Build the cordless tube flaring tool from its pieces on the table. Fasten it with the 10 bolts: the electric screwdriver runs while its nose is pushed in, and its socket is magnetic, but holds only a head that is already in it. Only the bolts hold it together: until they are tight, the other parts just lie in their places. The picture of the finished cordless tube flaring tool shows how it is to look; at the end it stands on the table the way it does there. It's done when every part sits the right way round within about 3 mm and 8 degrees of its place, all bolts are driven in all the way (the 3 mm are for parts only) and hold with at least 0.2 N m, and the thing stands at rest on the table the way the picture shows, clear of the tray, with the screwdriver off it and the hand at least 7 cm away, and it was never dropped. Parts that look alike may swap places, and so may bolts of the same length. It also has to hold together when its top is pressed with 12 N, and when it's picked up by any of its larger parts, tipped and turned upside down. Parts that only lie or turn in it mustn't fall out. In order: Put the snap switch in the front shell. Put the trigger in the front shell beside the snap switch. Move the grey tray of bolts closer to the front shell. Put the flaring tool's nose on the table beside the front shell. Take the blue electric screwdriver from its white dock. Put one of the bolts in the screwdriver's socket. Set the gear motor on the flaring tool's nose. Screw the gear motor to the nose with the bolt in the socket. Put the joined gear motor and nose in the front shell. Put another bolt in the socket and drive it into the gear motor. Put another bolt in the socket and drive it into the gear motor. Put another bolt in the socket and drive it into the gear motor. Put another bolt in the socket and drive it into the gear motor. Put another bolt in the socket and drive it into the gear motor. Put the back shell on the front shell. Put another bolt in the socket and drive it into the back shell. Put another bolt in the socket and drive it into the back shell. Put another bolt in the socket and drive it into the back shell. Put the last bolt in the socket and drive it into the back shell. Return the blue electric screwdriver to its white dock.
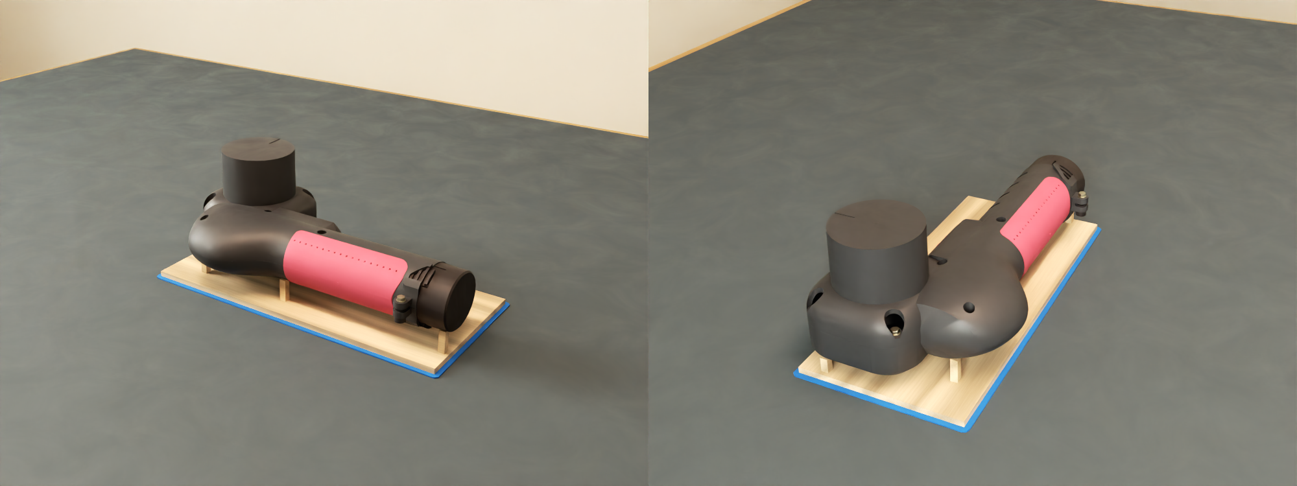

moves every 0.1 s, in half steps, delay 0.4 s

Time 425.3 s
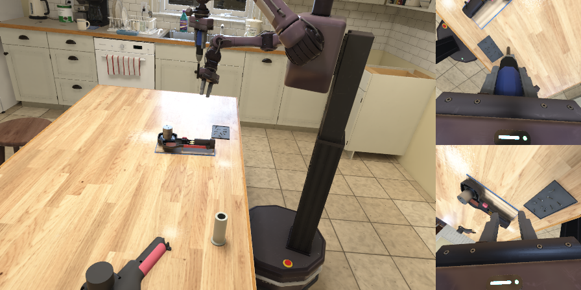C529 R496639626486584447580541543029e578570676 L486574611501600502425500566032e530499545

R539534481511582461500
R537534481512584465496e491520483
R537532481513584469500e486502488
R539532479515586471496e478488490
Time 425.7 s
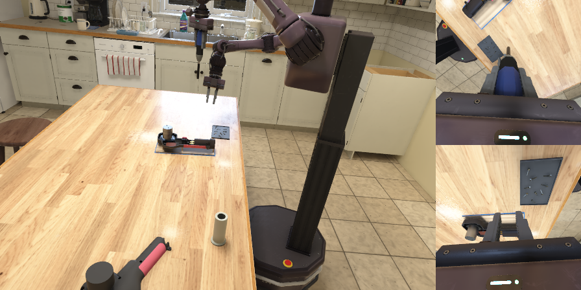C529 R504647622490592461599506488022e580572676 L486574611501600502425500566032e530499545

R537532481516588475500e473490486
R537532481517588479496e474496482
R539534481517588483500e472494479
R539534481518590487500e465490476
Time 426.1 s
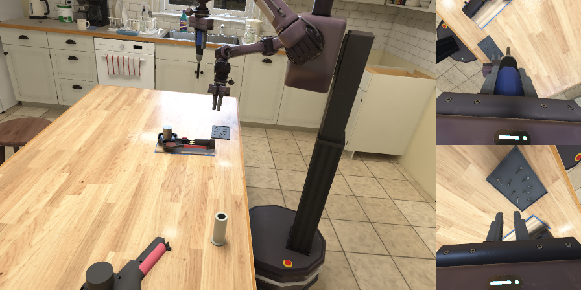C529 R513655619493597476571487431014e579576674 L486574611501600501425500566032e530499545

R534540484514574489500
R525550490511554494500
R517550493508532497500e494524477
R508538497504512499503
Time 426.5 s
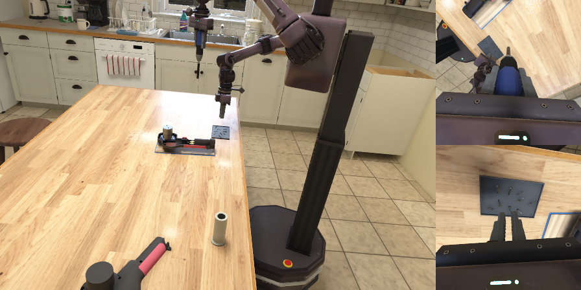C529 R521663615497600492509492401009e574574671 L486574611501600501425500566032e530499545

R502520500500502500503
R504506499500498500503
R502498498500498500503
R502498498500500500496
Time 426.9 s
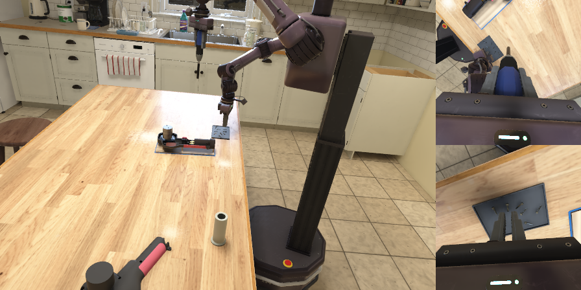C529 R525673613500600500474500403009e571578665 L486574611501600502425500566032e530499545

hold
hold
hold
hold
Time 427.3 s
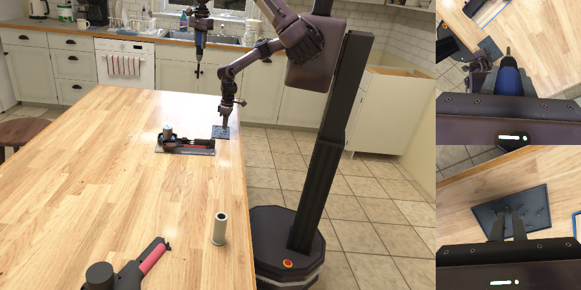C529 R525675613500600500474500403007e571579665 L486574611501600502425500566032e530499545

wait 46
R500506498
R498516500
R498522500500502502500
R498522498
R500518498
R502514500
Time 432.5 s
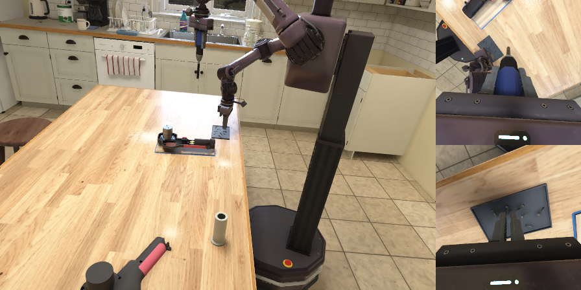C529 R525676613500600500474500403006e571579664 L486574611501600502425500566032e530499545

R502510500
hold
R502502498500502500494
hold
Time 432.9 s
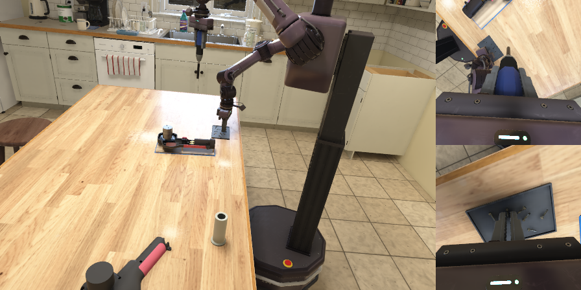C529 R524681613499600500473500404006e571581663 L486574611501600502425500566032e530499545

hold
hold
hold
hold
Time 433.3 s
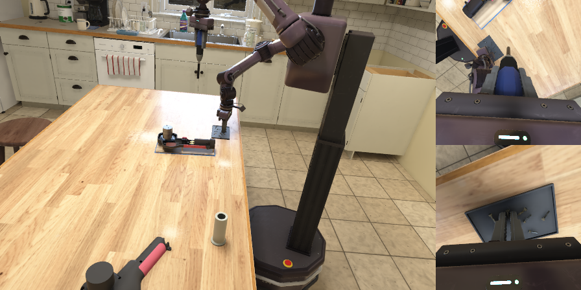C529 R525681614499600500473500404006e571581663 L486574611501600502425500566032e530499545

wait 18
R502494498 L503504491502506500500
R502478498 L503514481504518499500
R497460496496486503500 L504528467506534497500
R492454491491462508500 L506544452509552494500
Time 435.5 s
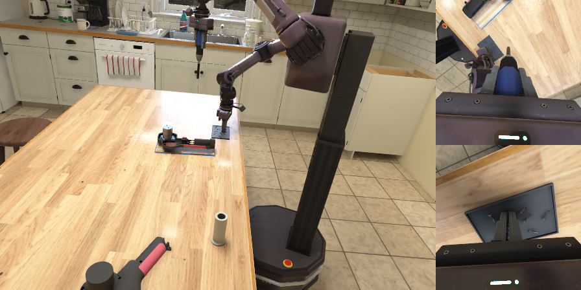C529 R525681613500600500473500404002e571582663 L486574611501600502425500566032e530499545

R488464488486440515500e512468532 L508556444513564496500
R483478487485424521500 L507562438516570497500
R483488487485416527500 L507564438516574497500
R483492487487414531500 L507566438518574499500e463540429
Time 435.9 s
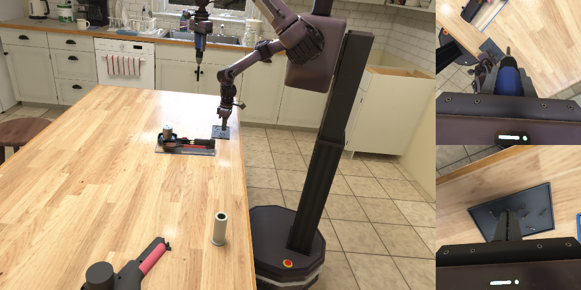C529 R524677613499600499477498403002e571580665 L486578608502600504435499576032e526499539

R481490487490416536500e519478525 L509566437518574501500e458556424
R481490485493418540500 L509566435519574503500e465558427
R481488487496420543500 L506562444519566503500e473558438
R484490489498420545500 L506558454517552503500e479554453
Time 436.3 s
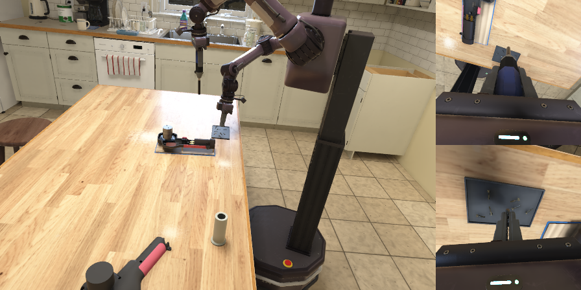C529 R521672611488598484532489406002e575574672 L487592595509599512483490598032e519501521

R484488489501422549500 L505548471511534502500
R484488489504426554500 L502536487504516501500
R484490489506428558500 L502522498e491524504
R484488489509430559500
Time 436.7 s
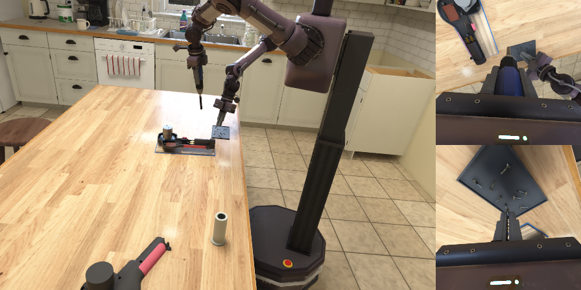C529 R516670608476591467583502444002e580569677 L489607582516597519535476590032e512513504

R484486489511432561500e498494500 L502498500
R484488489512436565500
R485488486514440569500
R486488488517444572500
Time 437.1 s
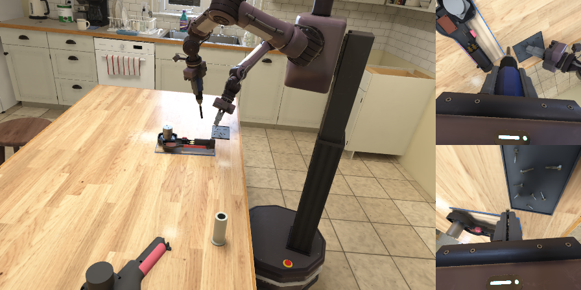C529 R512668605465580452592539498002e583568680 L489617578519596521550472582032e509520501

R484486489517448574500
R486486488520452576500e498524490
R486486488522456577500e504534489
R484486491524460579500
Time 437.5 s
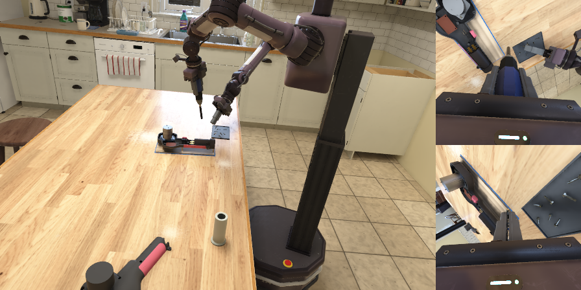C529 R508665602456566439552574542002e583567680 L489617578518596521550472582032e509520501

R484486491525464581500
R486486490525468583500
R486484490525474583500e500544476
R486486488527478583500
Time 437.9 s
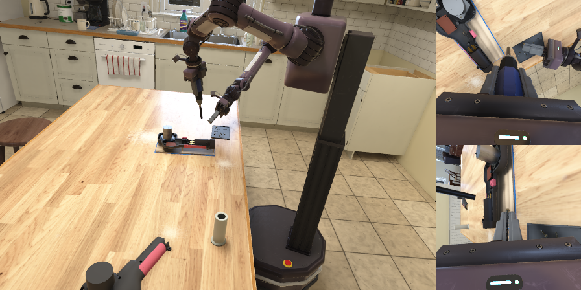C529 R504662600448547429486577562002e583572678 L489617578518596521550472582032e509520501

R480490479523486571500
R469496461515492548500
R467500453509496525500
R473502460
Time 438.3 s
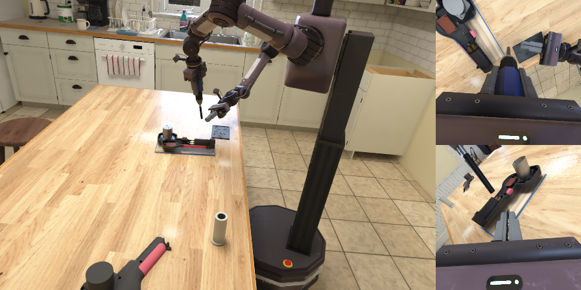C529 R500659598443527422432538563002e582579674 L489617578518596521550472582032e509520501

R486502476
R496500491500500500500 L504496499
hold
hold
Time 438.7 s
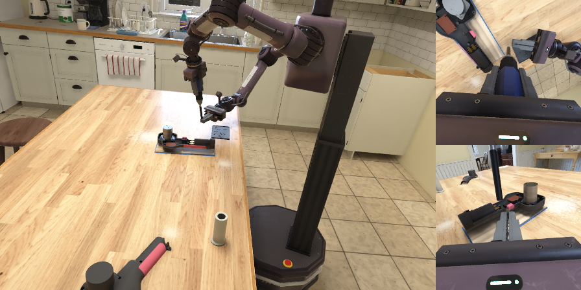C529 R494659591442514420419501559002e578587665 L489617578518596521550472582032e509520501

hold
hold
hold
hold
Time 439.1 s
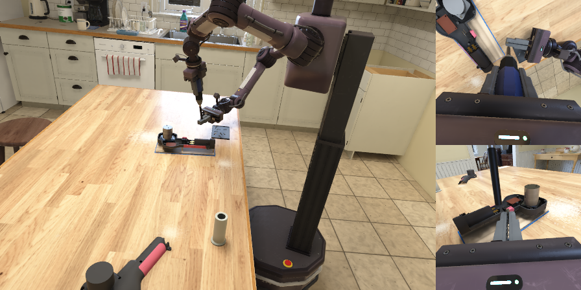C529 R491659588441514420419500559002e576588662 L489617578519596521550472582032e509520500

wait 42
L502496500
L494500501
L487506504
L487510504
L490508502
L496506501
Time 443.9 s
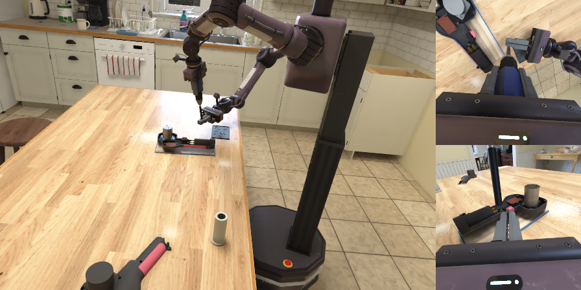C529 R492659588441514420419500559002e576588662 L488617578518596521550472582032e509520501

L502504500
L504500501
hold
L504498501
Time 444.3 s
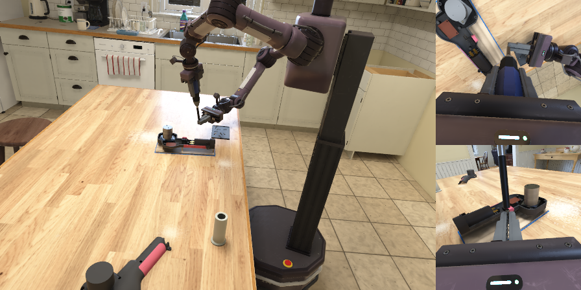C529 R491659588441514420419500559002e576588662 L485620579519596521550472582032e508522503

L506500501
hold
L503498504
L502498502
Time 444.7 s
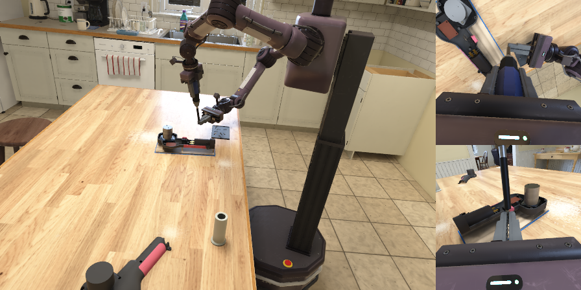C529 R492659588441515420419500559002e576588663 L485620579519596521550472582032e508522503

L506500501
L506500501
L505500503
L510498512493500505500
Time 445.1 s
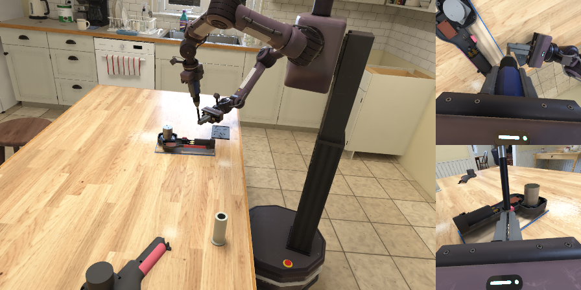C529 R492659588441515420419500559002e576588663 L486620580519596521550472582032e508522504

L516494522486498511500
L521494525479474510500
L520496523479444506500
L520498521479430508500
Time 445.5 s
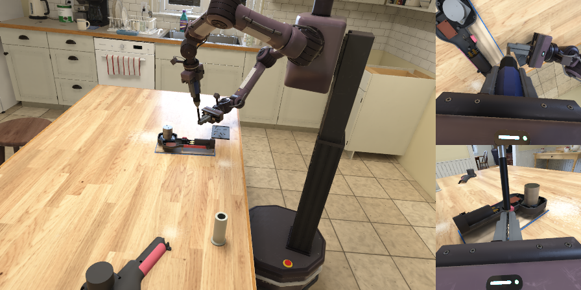C529 R492660588441515420419500559002e576588663 L486620580518596520550474583032e508522504

L520498519479428510500e502506555
L512500512487428506500
L507500505496428503500
L502500498500428500500
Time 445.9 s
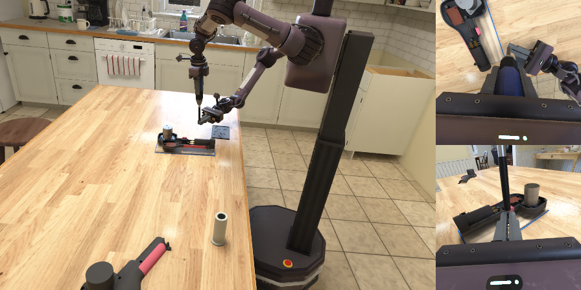C529 R492659588441515420419500559001e576588663 L490619586508599507526491596032e508520514

L499500496500428500500
L501502496502428500500e493518495
L502500498500428500500
L504498497500430500500
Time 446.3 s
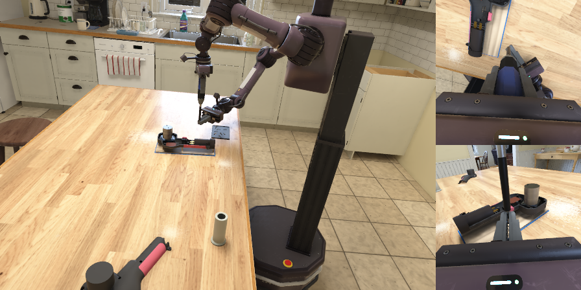C529 R492659588442515420419500559001e576588663 L492619588502600501472499596032e508522520

L504498497500430500500e498508500
L504498499500428500500e503496506
L504498499498434500500
hold
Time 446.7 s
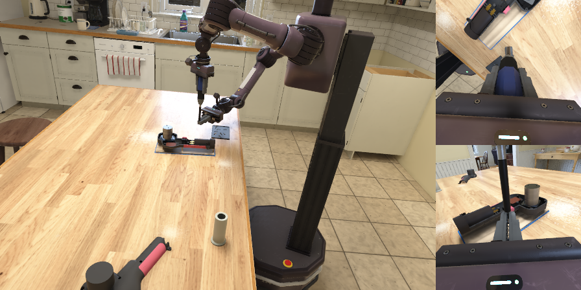C529 R492659588442515420419500559002e576588662 L492619588502600503426500567032e506526517

L502498498500502500500
L502500498500512500500
hold
hold
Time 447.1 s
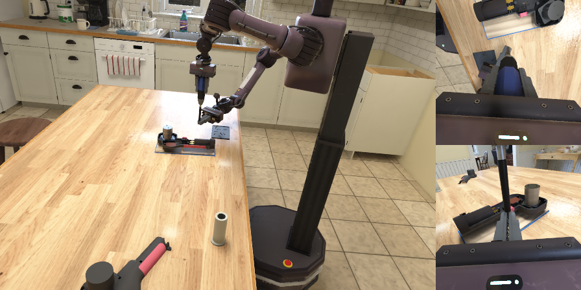C529 R492659588442514420419500559001e576588663 L492619588500600503403499524032e506527517

hold
hold
hold
hold
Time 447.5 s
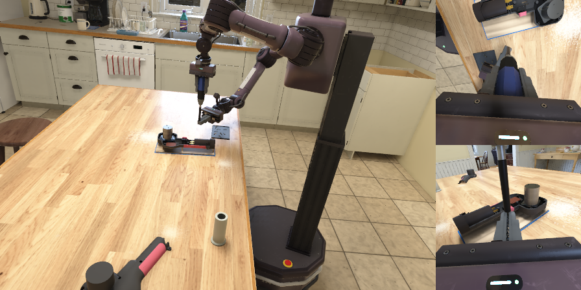C529 R492659588441515420419500559001e576588663 L492619588500600504404499528032e506527516

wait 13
R502498500500500500514
R502498500500500500509
hold
hold
R504498499
hold
L502492500
L504482499
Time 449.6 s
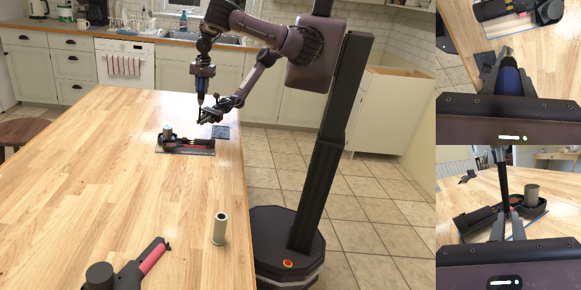C529 R491659588441514420419500559010e576588663 L492620588500600503404499528032e506527516

L504472499e505482503
L502466498e509470506
L504470497e509470506
L504482499
hold
